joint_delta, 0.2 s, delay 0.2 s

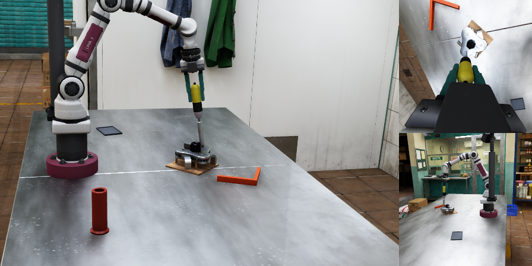R joints -6 19 94 -22 68 94, 432 33 1000, 16 -3 -99, -95 26 -16, 33. Camera -17 -1705 1391, 25 93 -28, 97 -25 4

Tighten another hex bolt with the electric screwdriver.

R506524463494531481467
